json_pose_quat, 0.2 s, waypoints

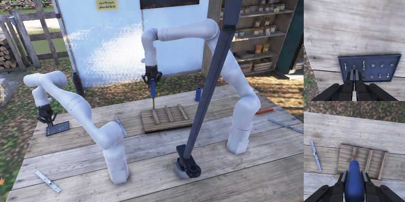R 489 39 1008, 0 -1 -100, 10 -99 1, 32. L 545 741 802, -25 -3 -97, 12 -99 0, 2. Camera -545 268 1596, 81 -17 -56, -24 -97 -5
{"right": {"position": [0.489, 0.039, 1.008], "rotation": [0.006, 0.999, 0.050, 0.000], "gripper": 0.032}, "left": {"position": [0.545, 0.741, 0.802], "rotation": [0.008, 0.990, 0.059, -0.129], "gripper": 0.002}}

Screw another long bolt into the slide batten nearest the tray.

{"right": {"position": [0.489, 0.039, 1.009], "rotation": [0.005, 0.999, 0.051, 0.001], "gripper": 0.022}, "left": {"position": [0.546, 0.740, 0.820], "rotation": [0.009, 0.990, 0.059, -0.130], "gripper": 0.000}}
